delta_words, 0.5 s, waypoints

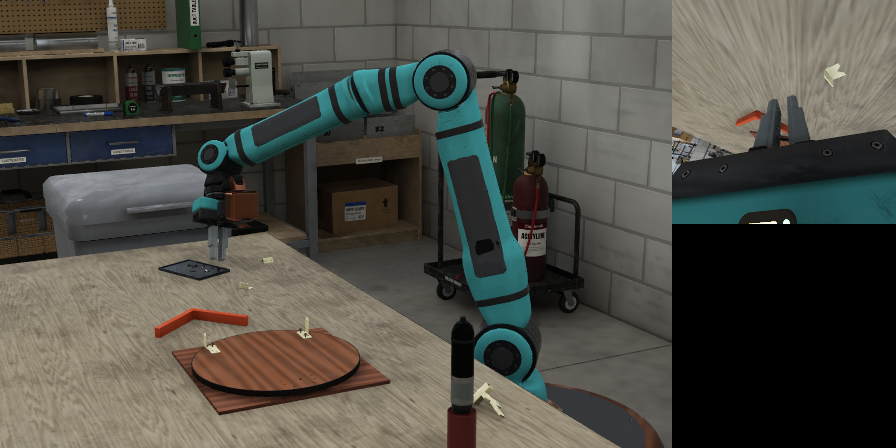R -271 564 2120, 0 85 -52, 84 29 46, 10. Camera 644, 0 23 97, 100 2 0

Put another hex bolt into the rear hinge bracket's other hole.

R left 15 down 20 away 130 tipnear 7 cw 16 tipright 17
